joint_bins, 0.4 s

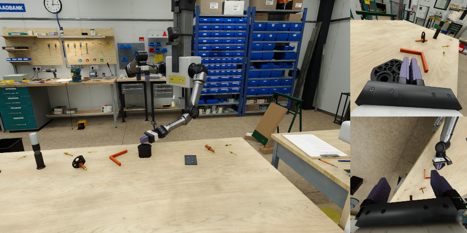R joints 88 5 -64 83 85 -115 76, 516 40 470, 0 0 -100, 0 100 0, 94. L joints 28 11 -16 56 54 6 144, 726 264 100, 100 -5 -7, -5 -100 0, 4. Torso joints 409. Base. Camera 1494 1293 689, -69 -65 -32, -68 73 -1

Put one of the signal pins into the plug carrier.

128 128 128 128 128 128 128 255 129 130 121 124 129 133 133 0 128 128 128 128
